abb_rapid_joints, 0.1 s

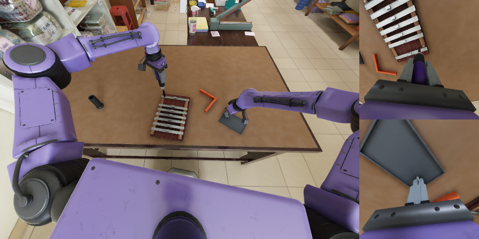R joints 110 33 35 94 -63 -41 24, 549 -204 22, 17 13 -98, -55 83 1, 2. L joints 110 38 65 81 -42 -92 35, 587 205 200, 2 -7 -100, 49 87 -5, 31. Torso joints 725. Base. Camera 115 12 662, 47 9 -88, 19 -98 0
T_ROB_R: MoveAbsJ [110.2,32.8,35.3,94.0,-62.9,-41.1,24.2], vmax, fine, tool0;
T_ROB_R: g_MoveTo 1.6;
T_ROB_L: MoveAbsJ [110.4,37.9,64.8,80.8,-41.6,-92.3,35.2], vmax, fine, tool0;
T_ROB_L: g_MoveTo 30.9;
Set_torso [725.0];
Set_base [0.0,0.0,0.0];

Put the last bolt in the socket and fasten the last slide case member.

T_ROB_R: MoveAbsJ [112.8,31.0,34.3,95.2,-58.5,-40.6,35.7], vmax, fine, tool0;
T_ROB_R: g_MoveTo 0.0;
T_ROB_L: MoveAbsJ [110.7,40.8,65.1,84.3,-37.2,-86.0,47.4], vmax, fine, tool0;
T_ROB_L: g_MoveTo 20.9;
Set_torso [721.8];
